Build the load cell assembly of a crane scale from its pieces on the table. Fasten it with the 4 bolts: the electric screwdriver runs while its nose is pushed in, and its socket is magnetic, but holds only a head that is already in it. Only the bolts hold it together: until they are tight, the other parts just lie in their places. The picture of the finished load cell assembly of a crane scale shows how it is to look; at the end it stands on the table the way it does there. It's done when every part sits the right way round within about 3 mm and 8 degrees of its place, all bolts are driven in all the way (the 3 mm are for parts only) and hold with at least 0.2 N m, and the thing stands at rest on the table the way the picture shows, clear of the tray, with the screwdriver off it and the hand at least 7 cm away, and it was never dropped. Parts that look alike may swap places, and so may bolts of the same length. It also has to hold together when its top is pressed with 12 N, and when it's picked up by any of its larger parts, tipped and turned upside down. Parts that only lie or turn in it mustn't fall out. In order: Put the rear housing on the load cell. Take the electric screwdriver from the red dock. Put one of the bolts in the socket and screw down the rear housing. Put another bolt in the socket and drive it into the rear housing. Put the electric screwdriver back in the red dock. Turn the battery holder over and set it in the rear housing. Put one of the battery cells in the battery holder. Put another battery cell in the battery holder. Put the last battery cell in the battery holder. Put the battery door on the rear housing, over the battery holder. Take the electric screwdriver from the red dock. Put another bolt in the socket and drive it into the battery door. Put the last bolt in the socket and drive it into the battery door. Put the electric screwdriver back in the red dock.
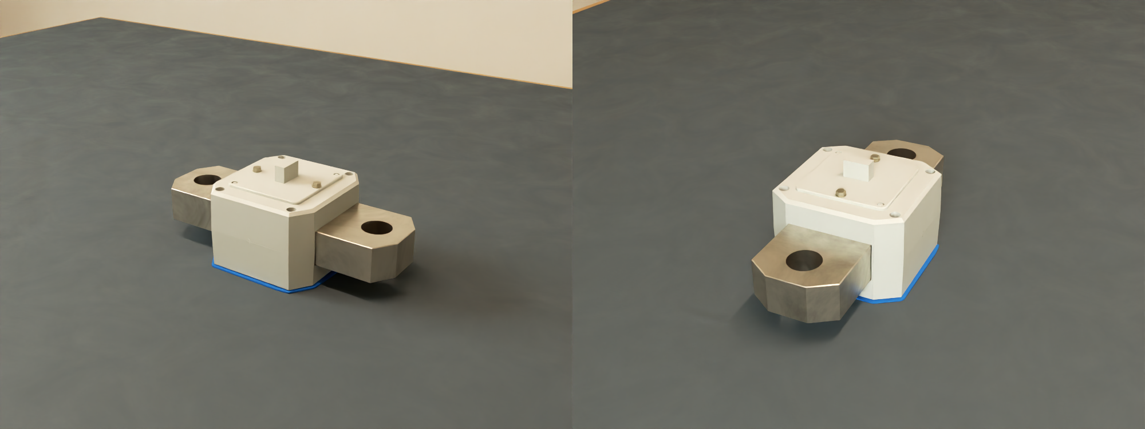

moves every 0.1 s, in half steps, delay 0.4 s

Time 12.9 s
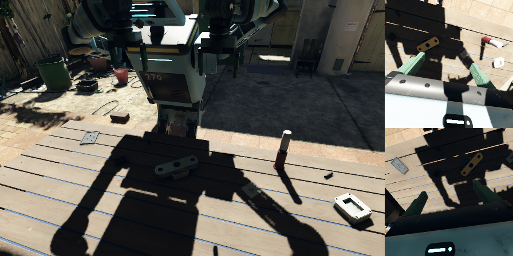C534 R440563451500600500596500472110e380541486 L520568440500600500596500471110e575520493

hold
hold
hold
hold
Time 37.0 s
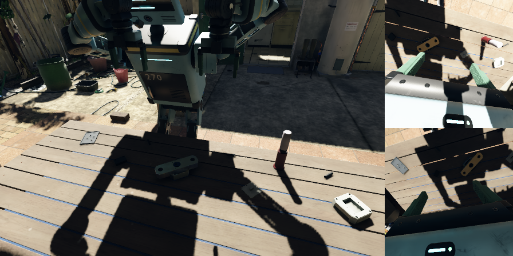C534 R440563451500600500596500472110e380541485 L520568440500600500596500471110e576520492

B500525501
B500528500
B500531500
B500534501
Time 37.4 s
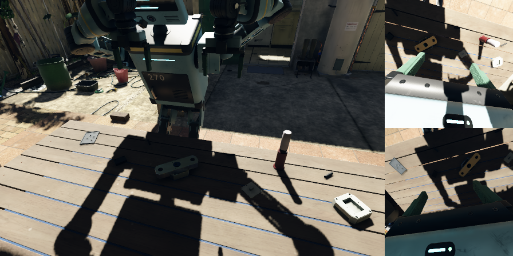C534 R444563449500600500596500472110e385541484 L524568438500600500596500471110e580520491

B500535501
B500536501
B500537500
B500537500
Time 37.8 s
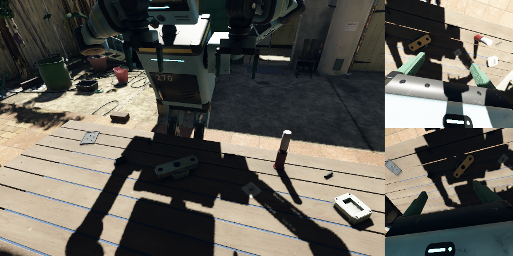C534 R456563446500600500596500472110e396541480 L536568435500600500596500471110e592520488

B500536501
B500535501
B501534501
B501531500
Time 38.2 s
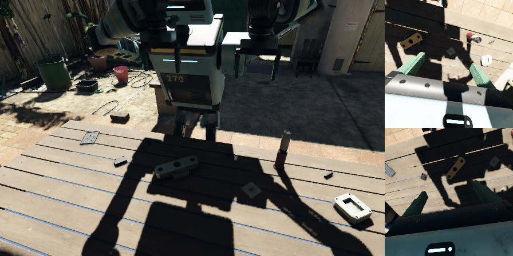C534 R472563441500600500596500472110e412541476 L552569430500600500596500471110e608520483

B500529500
B500525500
B500521501
B500518501
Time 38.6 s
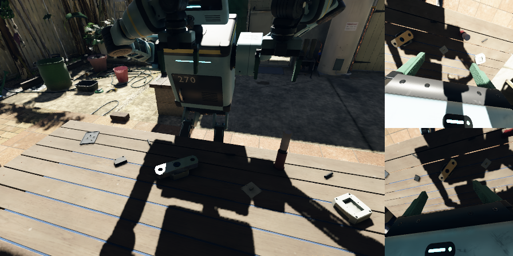C534 R487563436500600500596500472110e427541471 L567569426500600500596500472110e623520479

B500514500
B500509500
hold
hold
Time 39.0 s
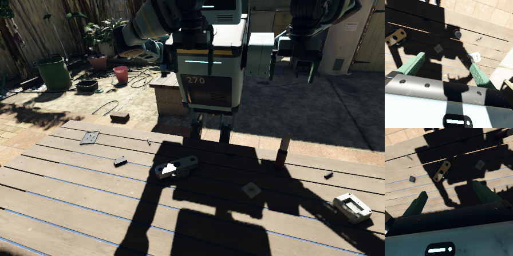C534 R498563433500600500596500472110e438541468 L579569423499600500596501472110e633520476

hold
hold
hold
hold
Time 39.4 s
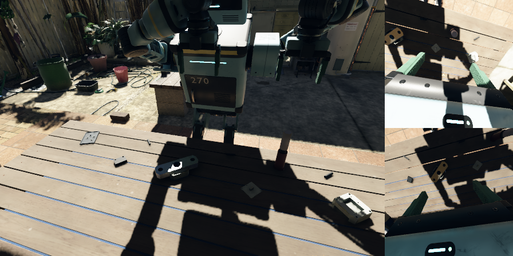C534 R503563432500600500596500472110e442541466 L583569421499600500596501472110e638520475

hold
hold
hold
hold
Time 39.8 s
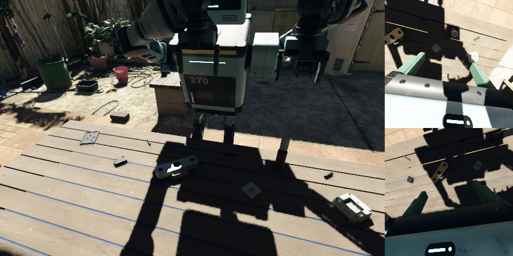C534 R502563432500600500596500472110e442541466 L582569422500600500596500472110e637520475

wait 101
L501500498498500501500
L504500493496500501500
L508500485492500502500
L512500476488500503500e507502508
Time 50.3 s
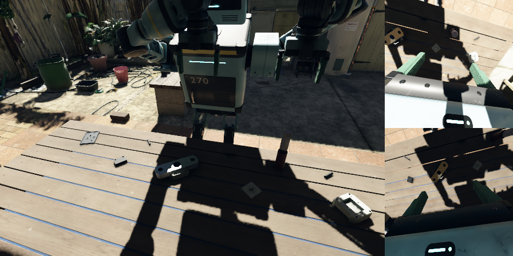C534 R502563432500600500596500472110e442541466 L582569422500600500596500472110e637520475

L516500468487502504500
L519498463483502505500e512506511
L525498455479502506500e515508516
L531496449474504505500e516510518
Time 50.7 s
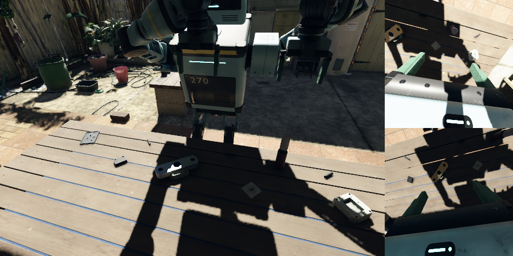C534 R502563432500600500596500472110e442541466 L583569419498600496596500472110e638521475

L536496444472504504500e520514517
L542492438468504505500e522518519
L549488434465506502500e523520520
L555488432462508499500e525524520
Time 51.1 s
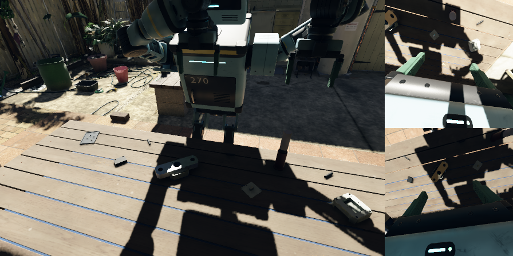C534 R502563432500600500596500472110e442541466 L589568409494598480595500470110e642522479

L559484431460508497500e525524520
L565482431459510495500e525528522
L570482432457512489500e526532519
L570480434454512486500e526536519
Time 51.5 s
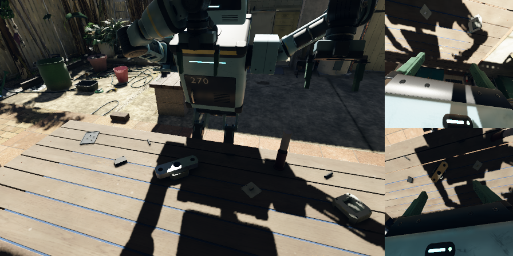C534 R502563432500600500596500472110e442541466 L598567396491591460594495467110e645526482

L571478438453514482500e526536519
L573480441452516479500e525540516
L569478444450516473500
L561480451451516468500
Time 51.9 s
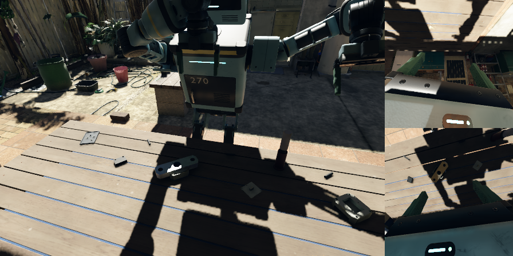C534 R502563432500600500596500472110e442541466 L612563381490575434590479463110e651532486

L554478455450518465500
L545476460449520461500e516548504
L534476465450520456500e514552498
L521478473453520453500
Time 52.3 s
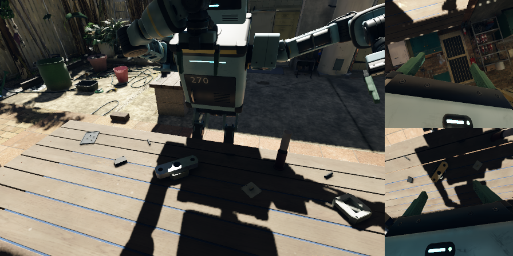C534 R502563432500600500596500472110e442541466 L628558369492548413580450465110e656541489

L508478479453520453500
L496482485455520453500
L482488489458520450500
L472494491460522449500
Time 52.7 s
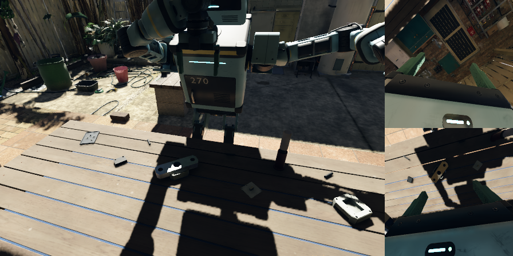C534 R502563432500600500596500472110e442542466 L636553360487516402554419480110e660551490

L462502497462524449500
L452512499466524447500e497536476
L446522501468526447500
L439534505472528446500
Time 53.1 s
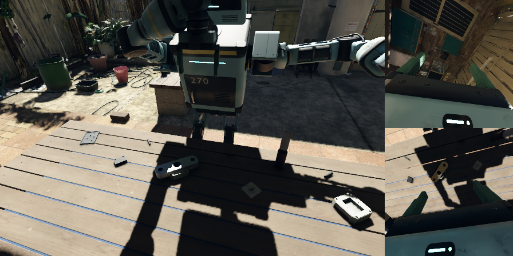C534 R502563432500600500596500472110e442541466 L633550357470488405514401508110e661563486

L438544508476530445500
L436554510477532444500
L437568512479532444500e489520468
L441576513481532441500e487512468
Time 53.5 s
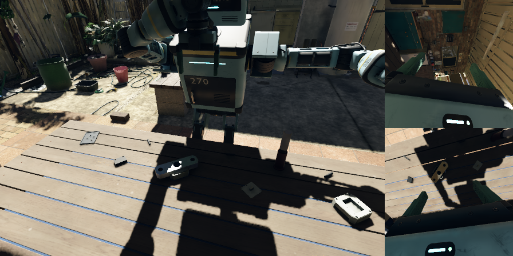C534 R502563432500600500596500472110e442542466 L623553357449483416482406530110e661568481

Re500500500 L448580515485534442500e486506467
L455588517489534441500
L464590519490536438500e484504465
L478586519495534439500
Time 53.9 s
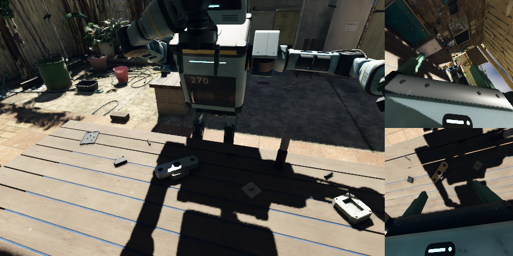C534 R502562432500600500596500472110e442541466 L609566360426497433455427552110e658573475

L492582517498532442500e485494469
L504582515500530444500
L517572516500530442500
L527562515501528446500e484484475
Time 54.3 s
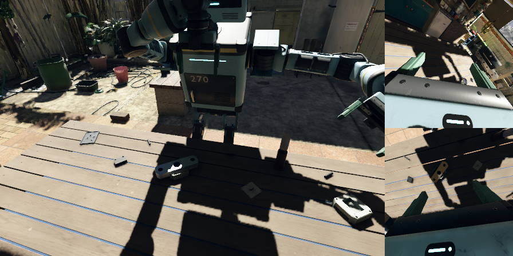C534 R502563432500600500596500472110e442541466 L601584364416527452445456571110e655575468

L534560515506524448500
L541546513506520450500
L545540512507518452500
L549530511508518456500e484482480
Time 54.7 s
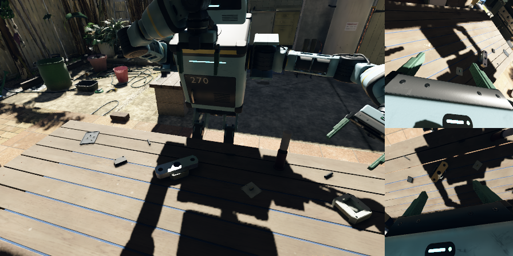C534 R502563432500600500596500472110e442542466 L602601367427561470449479583110e652574461

L551520510509514458500
L550514508509512460500
L550510508510510464500
L548500507508508469500
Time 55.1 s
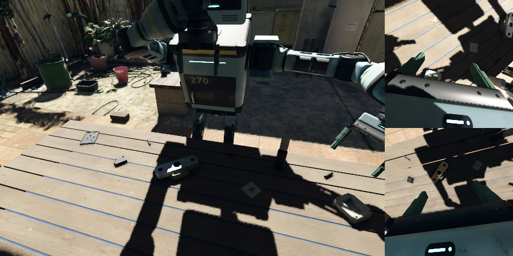C534 R502563432500600500596500472110e442542466 L611611370450585483457493590110e648571457

L544496508506506471500e493482492
L540494507507504475500
L533490507506502477500
L528492504505502482500
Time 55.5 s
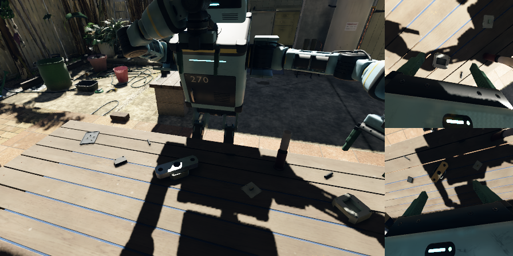C534 R502563432500600500596500472110e442541466 L623613372475596492464498593110e645568453

L522494504504502486500
L518494503505502488500
L511496503
L504498501501500498500
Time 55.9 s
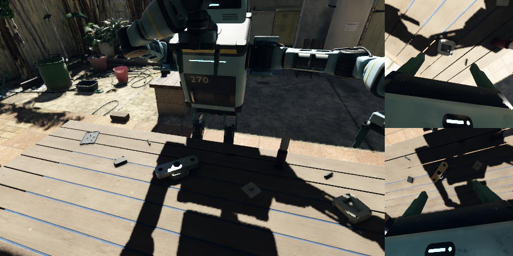C534 R502563432500600500596500472110e442542466 L631612373492600497467500594110e644565452

hold
hold
hold
hold
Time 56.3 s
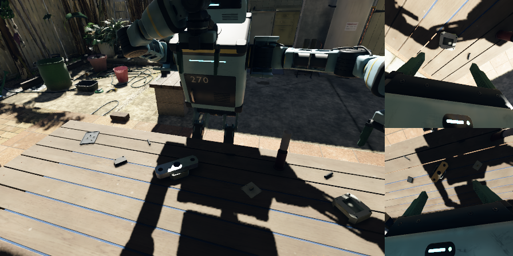C534 R502563432500600500596500472110e442542466 L634611374499600500468500595110e643564451

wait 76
L500506500
L499528498
L499552498
L501570498
L502582499
L500588500
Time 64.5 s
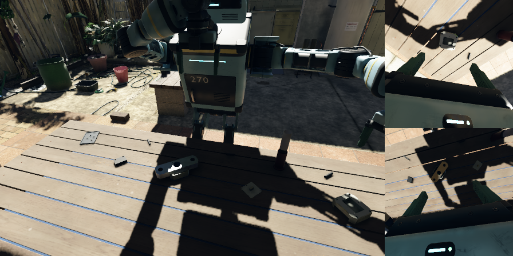C534 R502563432500600500596500472110e442542466 L634612374499600500468500595110e643564450

L498584501500500500497e499518496
Re501498502 L498584499
L499582498
L501578496498498501500
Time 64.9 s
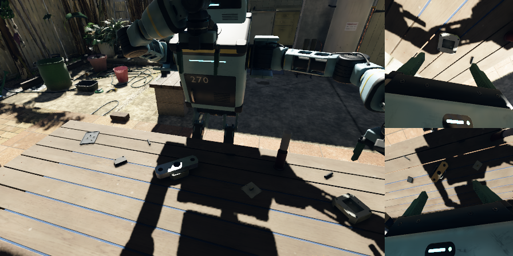C534 R502563432500600500596500472110e442542466 L634628374499600500468499595110e643569450

L506588498
L503584497
L502578499498500499503
L501560502
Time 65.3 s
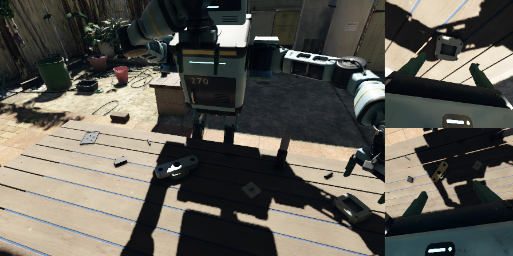C534 R502562432500600500596500472110e442541467 L634647373499600501467499595107e641573448

L501544502500500500495
L501536502
L500530500
L502516499
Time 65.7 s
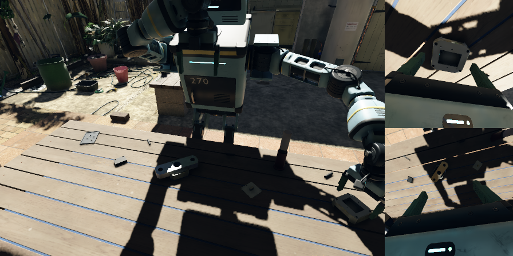C534 R502563432500600500596500472110e442541466 L635664373500600500467500594110e638580445

hold
hold
L500500500500500500460
L500500500500500500460
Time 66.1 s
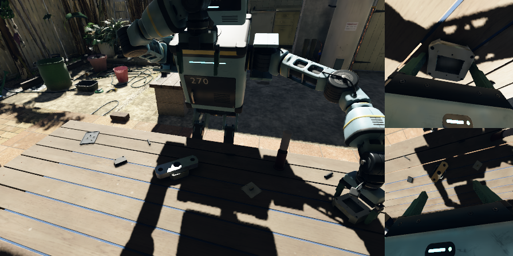C534 R502563432500600500596500472110e442541466 L635672373500600500467500594105e636585444

L500500500500500500460
L500500500500500500460
L500500500500500500490
L500500500500500500490
L500500500500500500490
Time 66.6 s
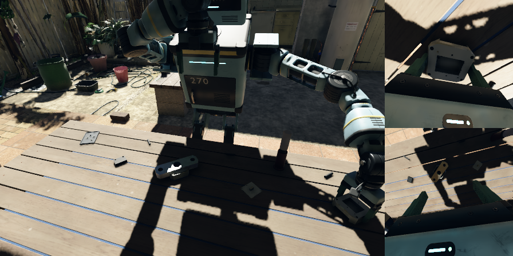C534 R502563432500600500596500472110e442541466 L635672373500600500467500594091e635585444

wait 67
R498502501500500500496 L500498500
R479512508500506500500e472494510 L494478502
R455524517500512500494e441484526 L485454504
R433532528500518500500e416476541 L466432512
R418538534500524500494e405474555 L447422518
R412542540500526500500e404490557 L429444523
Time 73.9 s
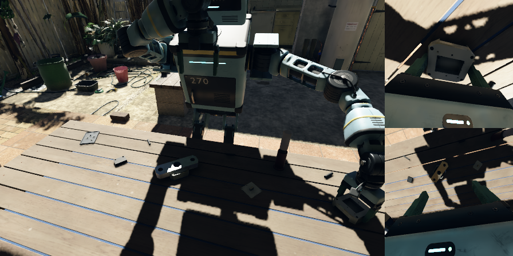C534 R502563432500600500596500472106e442541466 L635671373500600500467500594091e635585444

R410548541502526499493 L415478531
R411544538500524500500 L405490530
R411546536500524500494e418528555 L403498532
R411546538502526499500 L402500535500498500500
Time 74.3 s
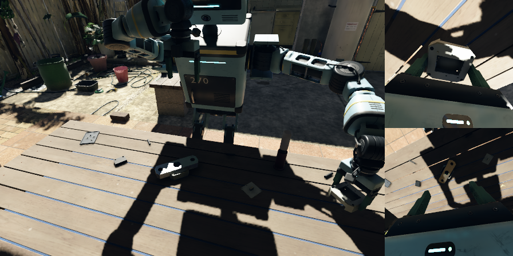C534 R486571438499600499590500457094e425537475 L626657376500600500467500594091e640577447

R412544540502526499493 L403500532
R409546539500526500500 L403502532
R407546538500526500494e437534579 L402498535e474494476
R409546539501524502500 L402496537
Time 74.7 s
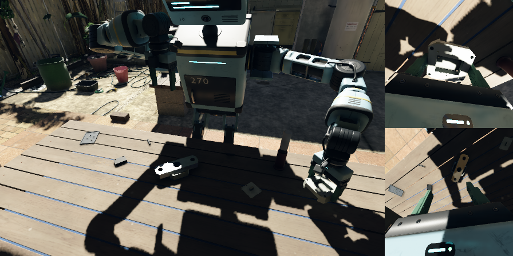C534 R464582448500600499579500439081e401544490 L603655384500600500466500594091e640576447

R412544540501524502494 L400496537
R414544540502526499500 L402498535501498502500
R411546538502526499493 L401498533
R409548539501526502500 L403498532e444496464
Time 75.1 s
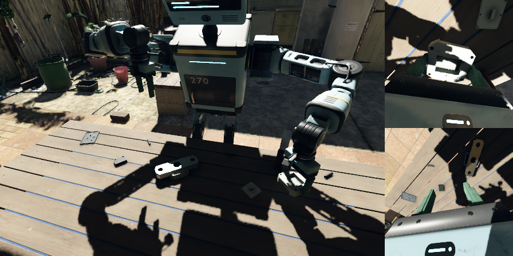C534 R447591455500600499567499426068e390550502 L584655391501600500466500594091e636575444

R409546539501526502494 L404496534
R411546538500524500500 L403496532
R411546538500524500494 L402500535
R411544538500526500500 L400498535500498500500
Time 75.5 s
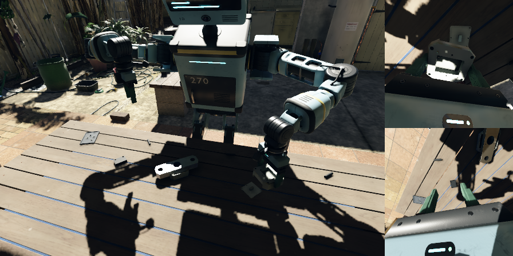C534 R427601464500600500552500415055e380559521 L563655398500600500465500594091e627576437

R411542538500526500493 L400498537e419500472
R411542536501526502500 L400500535
R413540536501524502494 L401500533
R414542535500524500500 L401500533
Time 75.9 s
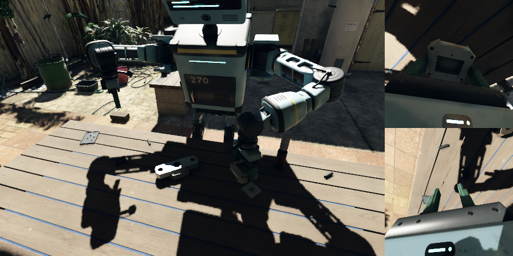C534 R408612472500600500535500406043e377567540 L541654406500600500464500593091e613576429

R413544538498526501494 L404498534
R411548538499526502500 L402498535501498502500e407504496
R413548536501526502493 L402502535
R412548534500526500500 L402502535
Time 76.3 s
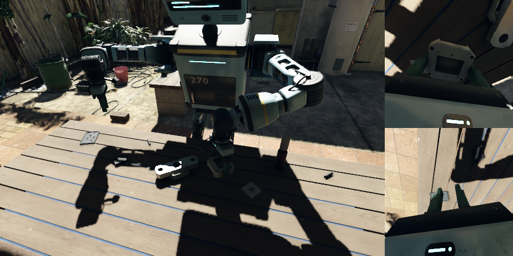C534 R388621480500600500516500401030e378572555 L519654414501600500464500593091e595577424

R410546534500526500494e505510517 L404500534
R411546538501526502500 L408502533e408508520
R416544541501524502500e502506508 L417504528
R428536533498520501500 L439512518498498501500
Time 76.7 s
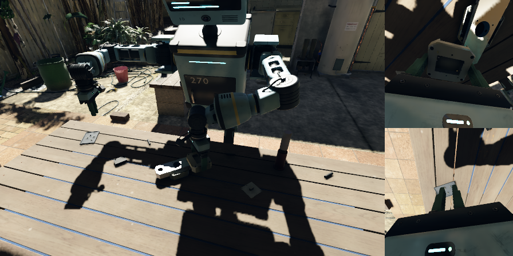C534 R367633489501600500494500400017e380574566 L495654422500600501463499593091e570579424

R448530523500514500500 L468532511
R470512511499508502500 L484516501
R492506502501504502503
R500500500
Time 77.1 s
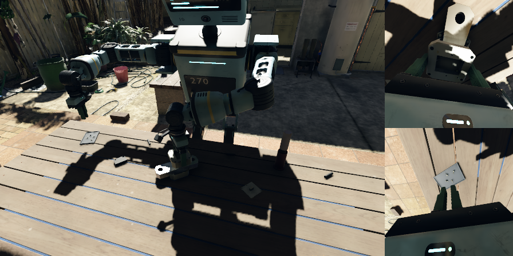C534 R350641497500600500478500402011e381575567 L479655428500600501463499593091e555581427

hold
R500500500500500500495
hold
hold
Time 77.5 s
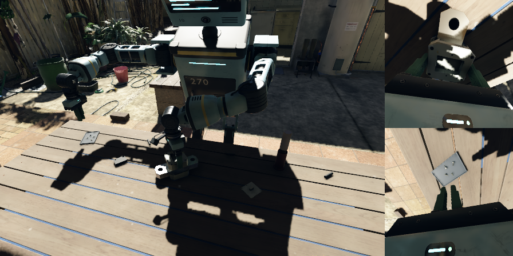C534 R345644499500600500472500404014e380575567 L476658429500600500462500592091e550584429

hold
hold
hold
hold
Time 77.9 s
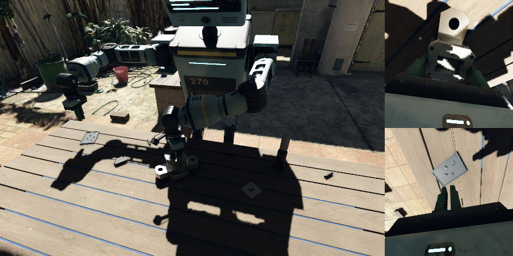C534 R345644499500600500472500404008e380575567 L476658429500600500462500592091e550584429

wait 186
L501502498
L504506491
L503508489
L502508493
L502508499
hold
hold
hold
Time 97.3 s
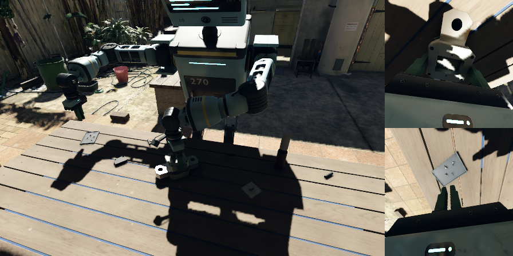C534 R345644499500600500472500404008e380575567 L476660427500600500462500592091e551585429

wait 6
L498500499
L498502499
L498504501
L500506500
L499508498
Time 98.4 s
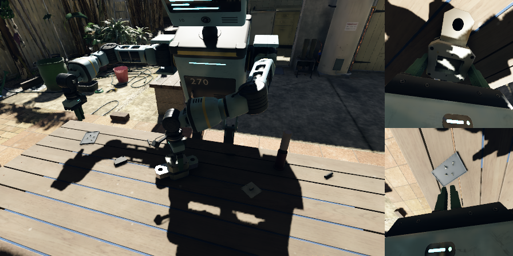C534 R345644499500600500472500404008e380575567 L476660427500600500462500592091e551585429

L499510498
L500510500
L500508500
L500508500
